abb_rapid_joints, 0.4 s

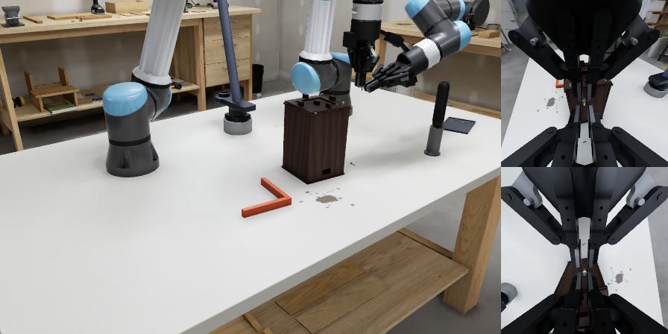R joints 41 19 81 100 90 -29, 443 89 260, 0 0 -100, 94 -34 0, 6. L joints -6 5 112 75 36 -139, 457 129 237, -31 -85 -43, -94 34 0, 10. Camera 1212 -871 544, -72 55 -42, 61 79 0
T_ROB_R: MoveAbsJ [40.9,18.6,81.1,99.8,90.0,-29.2], vmax, fine, tool0;
T_ROB_R: g_MoveTo 5.6;
T_ROB_L: MoveAbsJ [-6.0,5.1,112.3,74.8,35.6,-138.7], vmax, fine, tool0;
T_ROB_L: g_MoveTo 10.0;

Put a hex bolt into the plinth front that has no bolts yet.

T_ROB_R: MoveAbsJ [37.3,13.1,86.6,99.8,90.0,-28.9], vmax, fine, tool0;
T_ROB_R: g_MoveTo 6.9;
T_ROB_L: MoveAbsJ [-14.5,0.5,112.4,71.6,41.6,-135.0], vmax, fine, tool0;
